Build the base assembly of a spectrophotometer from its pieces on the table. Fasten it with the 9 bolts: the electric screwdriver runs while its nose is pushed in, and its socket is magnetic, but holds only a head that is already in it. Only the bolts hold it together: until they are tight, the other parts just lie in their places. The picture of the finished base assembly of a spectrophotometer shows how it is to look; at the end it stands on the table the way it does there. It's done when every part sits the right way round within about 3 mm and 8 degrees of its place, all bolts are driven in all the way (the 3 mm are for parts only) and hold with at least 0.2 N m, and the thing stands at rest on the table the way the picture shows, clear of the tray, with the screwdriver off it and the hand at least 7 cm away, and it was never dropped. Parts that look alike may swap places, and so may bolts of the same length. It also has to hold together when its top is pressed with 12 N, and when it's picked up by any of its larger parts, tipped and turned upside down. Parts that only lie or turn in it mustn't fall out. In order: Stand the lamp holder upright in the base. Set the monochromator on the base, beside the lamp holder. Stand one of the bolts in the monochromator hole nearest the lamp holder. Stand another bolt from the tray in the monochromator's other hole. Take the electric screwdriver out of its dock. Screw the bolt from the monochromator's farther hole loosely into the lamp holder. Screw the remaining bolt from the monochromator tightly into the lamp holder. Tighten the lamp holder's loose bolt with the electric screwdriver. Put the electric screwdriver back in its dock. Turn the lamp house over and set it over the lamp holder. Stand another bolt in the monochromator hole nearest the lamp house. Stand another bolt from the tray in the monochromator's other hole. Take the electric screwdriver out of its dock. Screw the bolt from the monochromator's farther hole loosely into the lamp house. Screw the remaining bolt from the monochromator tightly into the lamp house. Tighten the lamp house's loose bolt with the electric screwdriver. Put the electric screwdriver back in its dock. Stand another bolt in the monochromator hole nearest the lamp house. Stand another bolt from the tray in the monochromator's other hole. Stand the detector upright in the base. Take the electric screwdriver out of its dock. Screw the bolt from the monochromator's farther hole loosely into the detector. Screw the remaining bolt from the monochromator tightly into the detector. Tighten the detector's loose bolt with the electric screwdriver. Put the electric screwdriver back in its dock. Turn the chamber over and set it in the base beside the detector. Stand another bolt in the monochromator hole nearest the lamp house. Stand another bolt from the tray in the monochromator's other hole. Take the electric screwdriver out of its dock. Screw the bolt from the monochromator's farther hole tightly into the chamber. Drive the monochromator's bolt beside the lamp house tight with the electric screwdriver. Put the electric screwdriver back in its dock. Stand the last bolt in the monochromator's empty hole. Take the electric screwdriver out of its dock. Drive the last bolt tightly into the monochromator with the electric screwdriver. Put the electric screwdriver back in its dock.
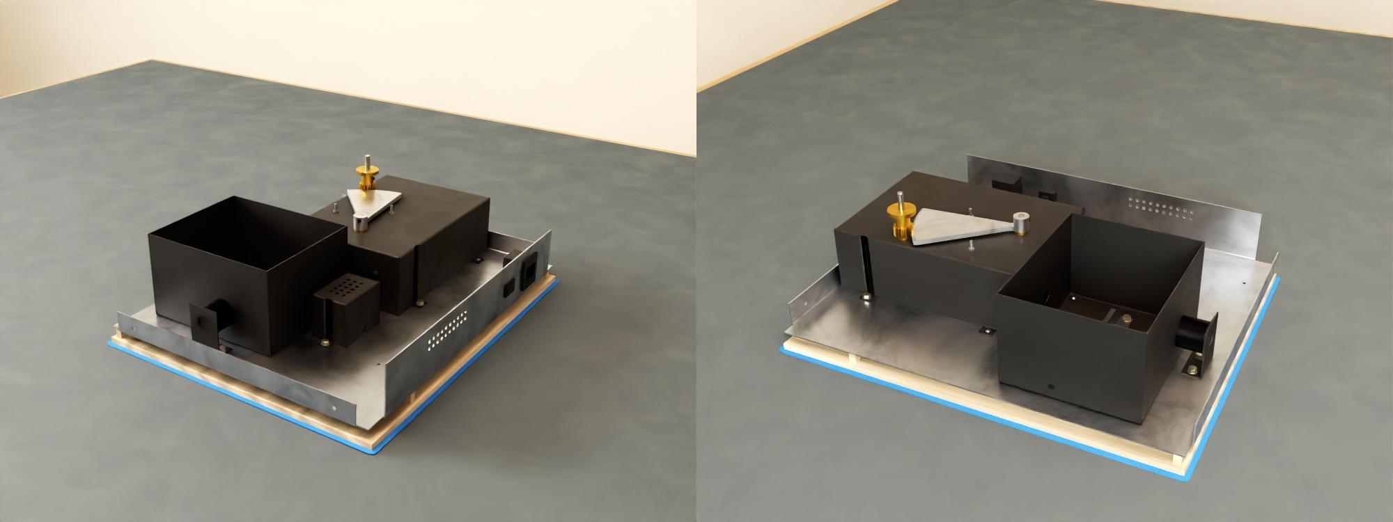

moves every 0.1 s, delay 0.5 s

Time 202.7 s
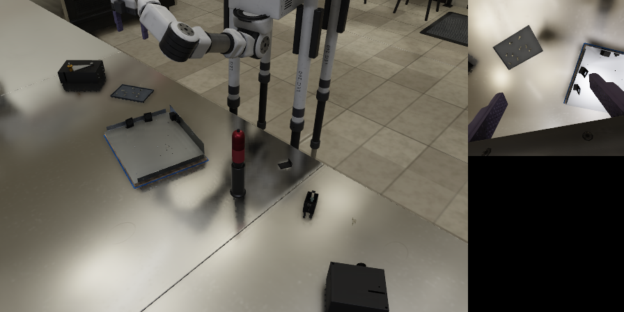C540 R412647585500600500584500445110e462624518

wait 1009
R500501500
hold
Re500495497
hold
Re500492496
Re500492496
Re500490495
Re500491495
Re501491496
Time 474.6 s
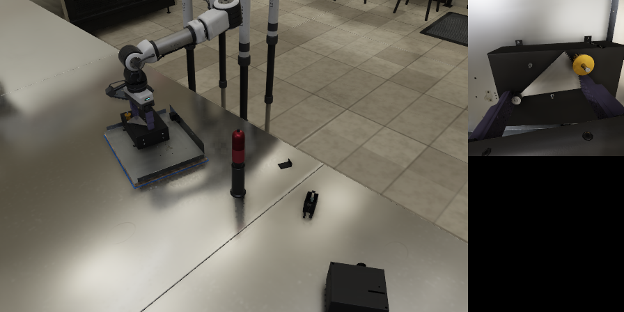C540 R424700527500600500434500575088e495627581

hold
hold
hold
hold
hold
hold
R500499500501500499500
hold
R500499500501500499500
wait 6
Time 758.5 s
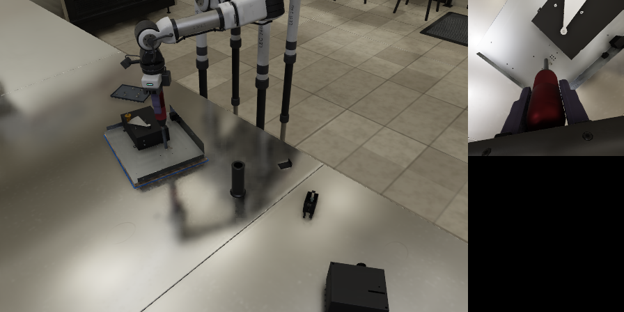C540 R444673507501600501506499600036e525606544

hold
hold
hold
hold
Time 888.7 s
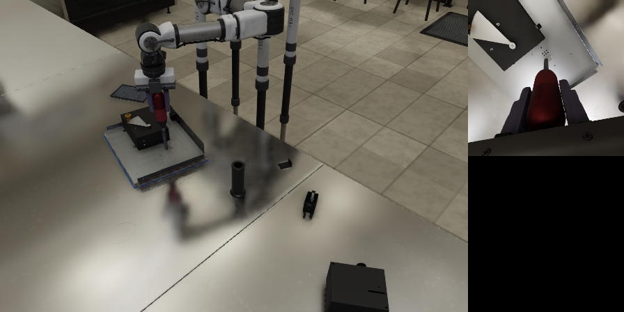C540 R444675507501600502599499512036e526617543

hold
hold
hold
hold
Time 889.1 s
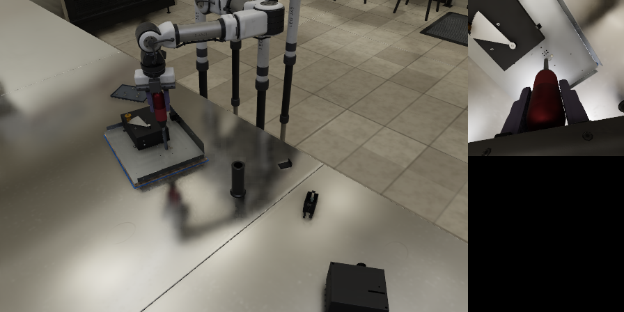C540 R444674507501600502599499512036e526617543

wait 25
R500499500
R500500500
R500502500
R500503500
R500504500
R500504500
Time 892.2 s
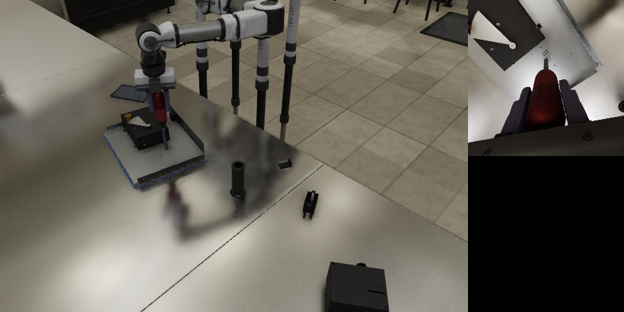C540 R444674507501600502599499512036e526617543

R500504500
hold
hold
hold
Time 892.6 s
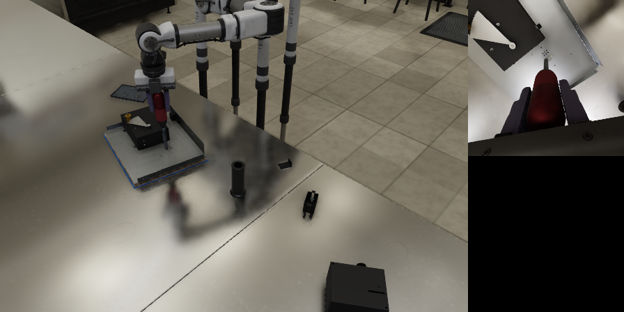C540 R444675507501600502599499512036e526617543

hold
R500504500
hold
hold
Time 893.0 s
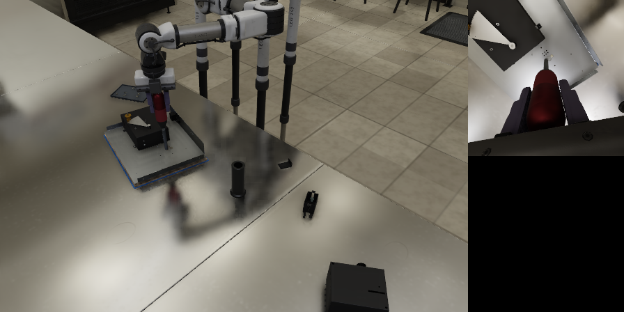C540 R444675507501600502599499512036e526617543

hold
hold
R500504500
hold
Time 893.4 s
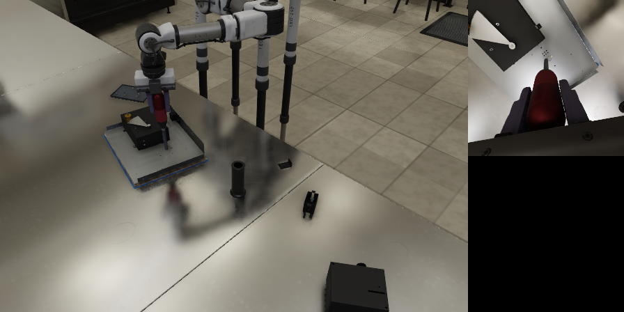C540 R444675507501600502599499512036e526617543

hold
hold
hold
hold
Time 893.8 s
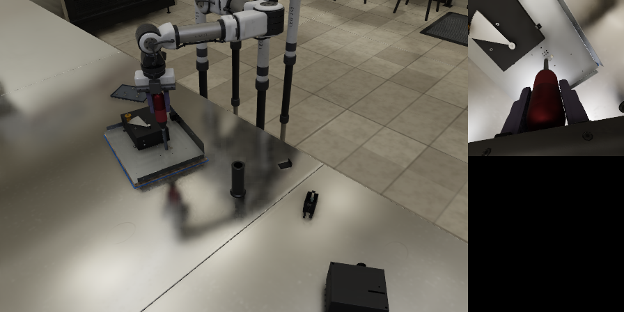C540 R444675507501600502599499512036e526617543

hold
hold
hold
hold
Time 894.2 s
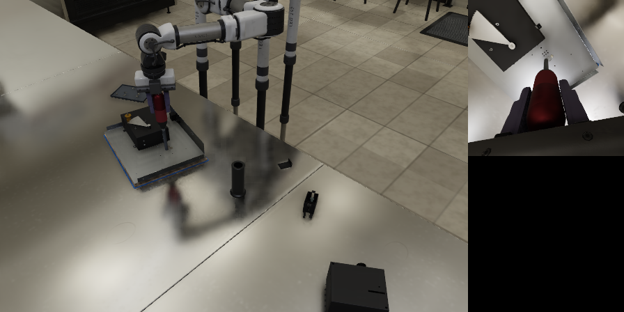C540 R444676507501600502599499512036e526618543

hold
hold
R500502500
R500500500
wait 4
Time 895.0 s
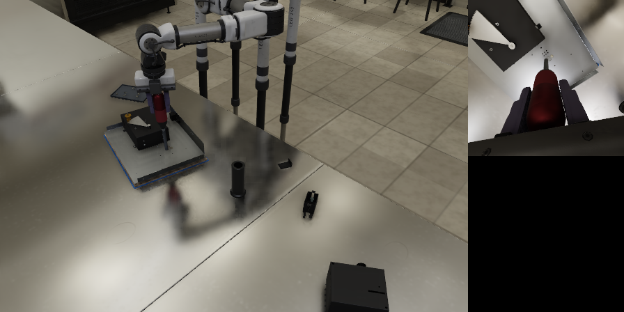C540 R444675507501600502599499512036e526617543

hold
hold
hold
hold
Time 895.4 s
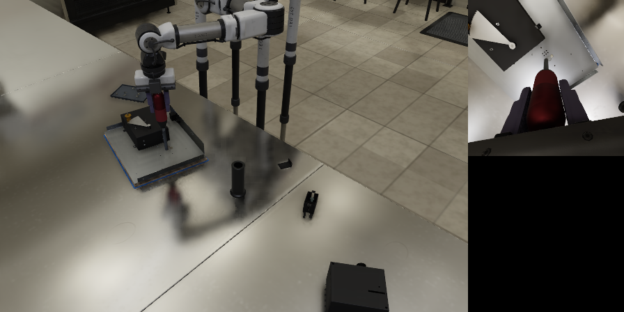C540 R444675507501600502599499512036e526617543

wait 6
R500499500
R500492500e500492500
R500483500e500483500
R500478500e500479500
R500483500
R500491500e500490500
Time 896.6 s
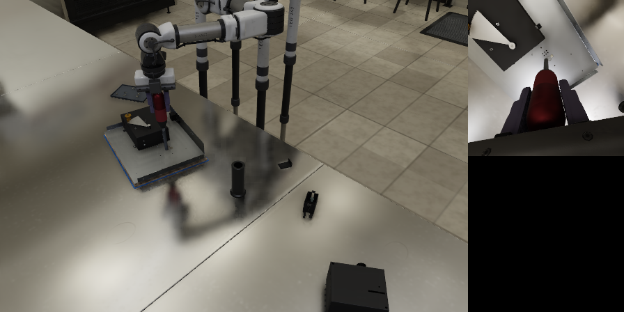C540 R444675507501600502599499512036e526617543

hold
hold
hold
hold
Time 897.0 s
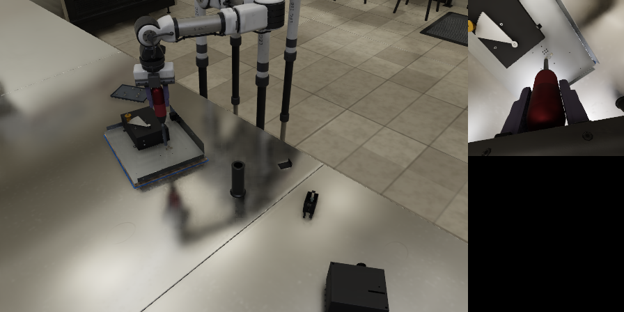C540 R444669507501600501599499512036e526611543

hold
hold
hold
hold
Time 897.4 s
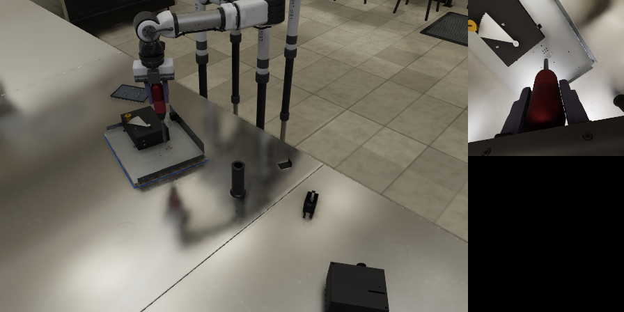C540 R444667507501600501599499512036e526609543

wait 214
R500498500
R501496499
R505493495500499500500
R511489490500498500500
R518485484500497500500
R526483479499495500500
R531483477499495500500
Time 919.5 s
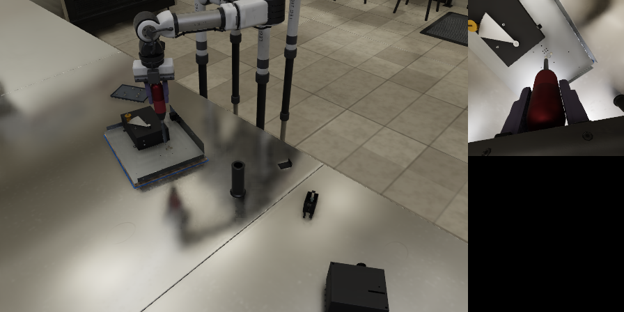C540 R444667507501600502599499512036e526609543

R534484475500494500500
R535484474500494500500
R535485473499494500500
R535486473499494500500
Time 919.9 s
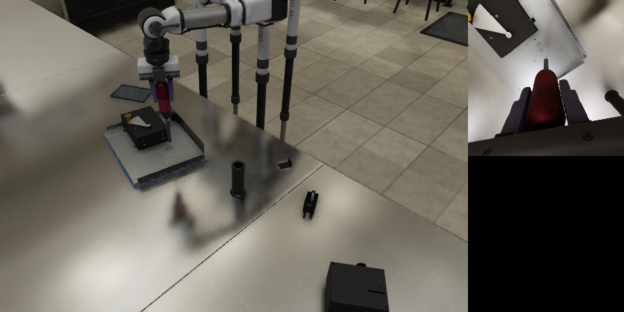C540 R450662502501600502599499516036e528607544

R535486473500494500500
R535487473500494500500
R536489473499494500500
R537490473499494500500
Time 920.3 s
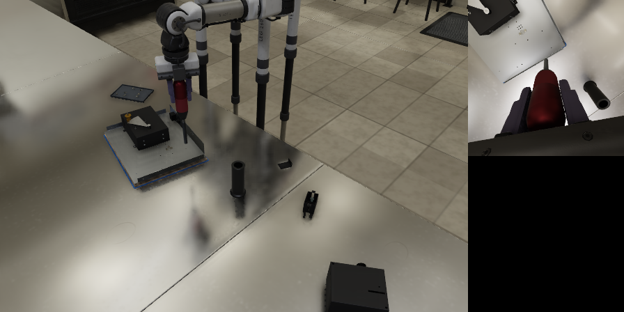C540 R463656492500600501597499523036e533604548

R537492473499494500500
R535494474500494499500
R533496475500494499500
R527497479499495500500
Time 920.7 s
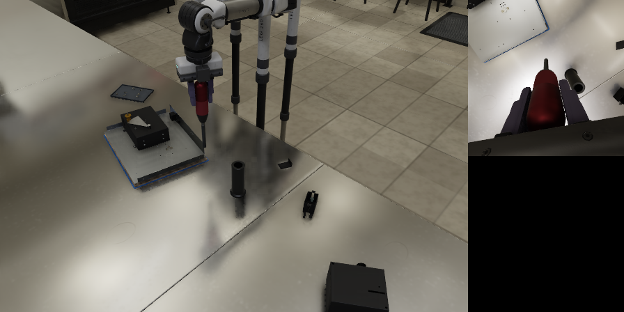C540 R479651480500600501595500532036e535602550

R518498486499497500500
R510499492
R503499497
hold
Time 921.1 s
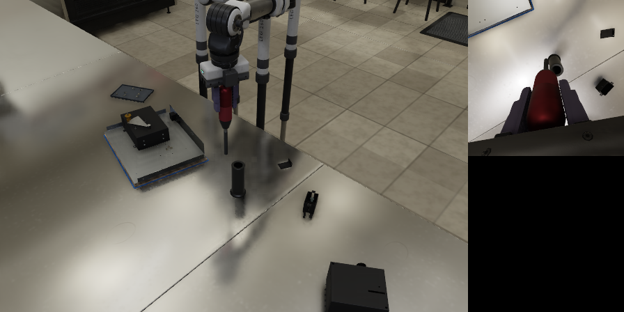C540 R497647468500600501591500542036e534602549

hold
hold
hold
hold
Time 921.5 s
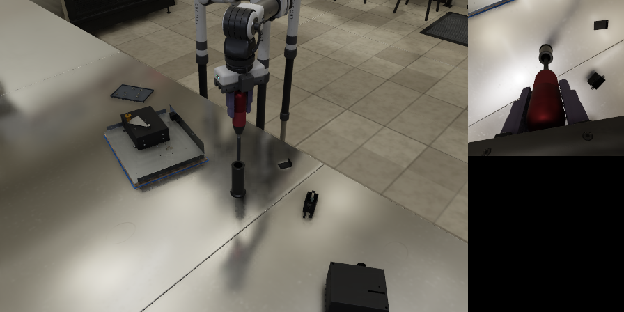C540 R504647462500600500589500545036e532602547

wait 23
R500501500
R499504501
R500509501
R500515501
R500522501
R499528501
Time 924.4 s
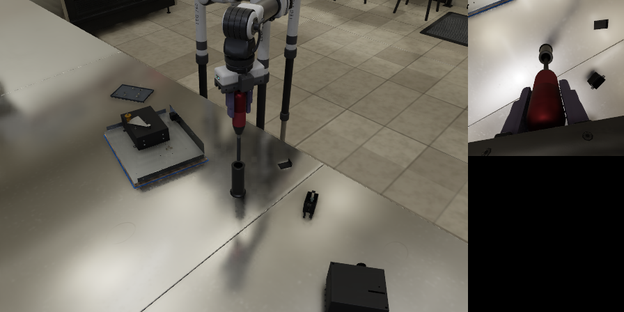C540 R504647462500600500589500545036e531602547

R499531500
R499531499
R500528499
R500524500
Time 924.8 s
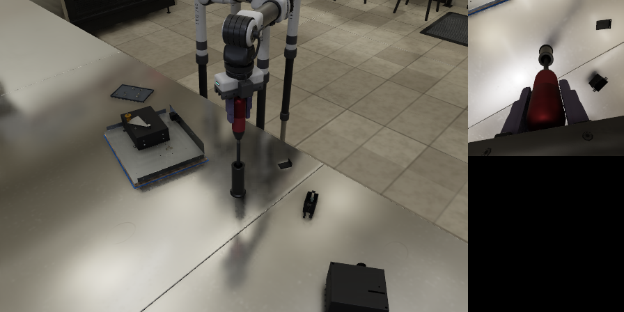C540 R504653462500600500589500545036e532604548

R501517501
R501511501
R500506501
R500503501
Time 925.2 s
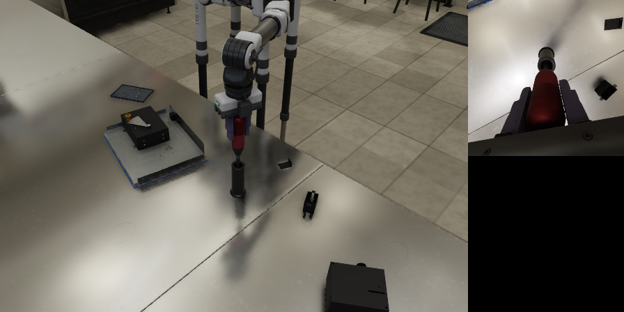C540 R504667462500600500589500545036e534611547

hold
R500499500
hold
hold
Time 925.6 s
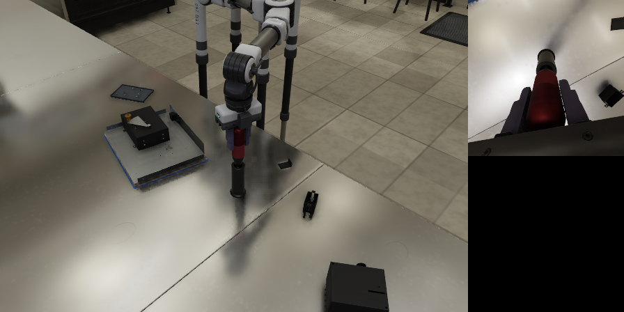C540 R504674462500600500589500545036e534615547

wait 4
R500500500
R500502500
R500505500e500507500
R500507500
R500507500
R500505500e500508500
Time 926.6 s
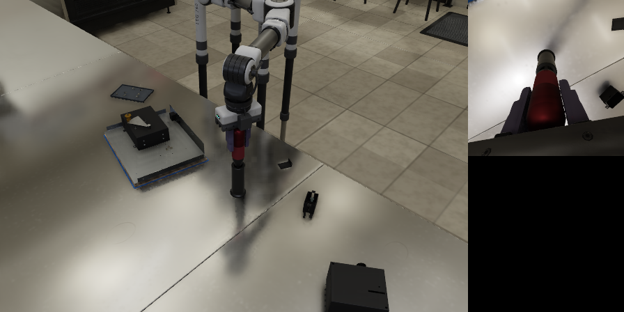C540 R504675462500600500589500545036e534615548

R500505500
R500499500e500496500
hold
hold
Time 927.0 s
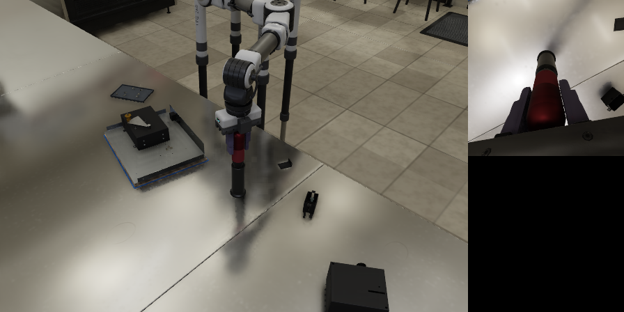C540 R504678462500600501589500545036e534618547

R500499500500500500500
hold
hold
hold
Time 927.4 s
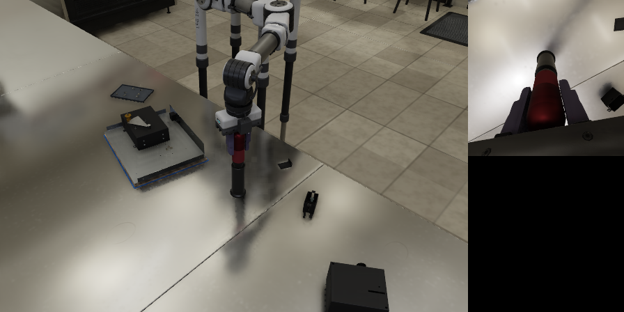C540 R504678463500600501589500545036e534618548

hold
hold
hold
hold
hold
hold
hold
hold
hold
R500501500
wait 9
R500502500500500500524
hold
hold
hold
hold
hold
hold
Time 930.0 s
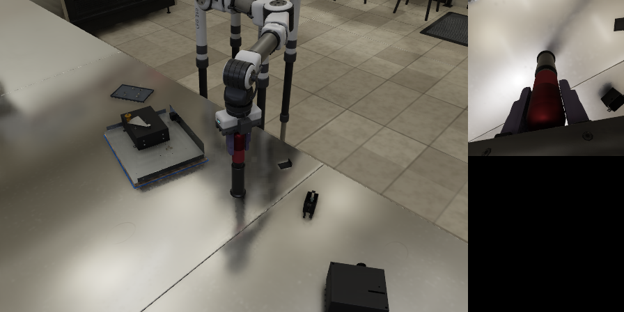C540 R504678463500600501589500545036e534618547

hold
hold
hold
hold
